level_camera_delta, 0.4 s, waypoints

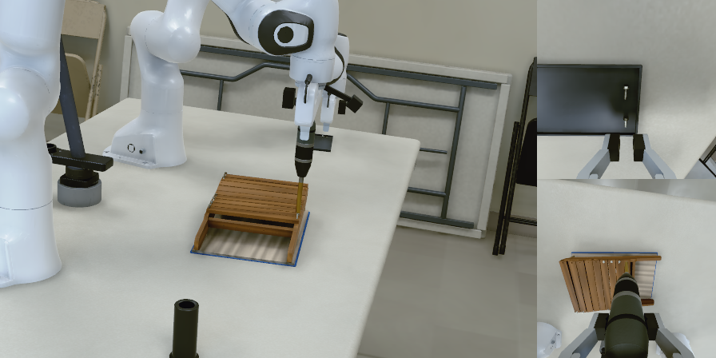R 116 492 1677, 0 100 0, -14 0 -99, 37. L 231 711 2482, 0 100 0, 11 0 99, 14. Camera 751, 3 34 94, 100 -8 0

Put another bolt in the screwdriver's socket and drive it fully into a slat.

R500500497500500500465 L500500500
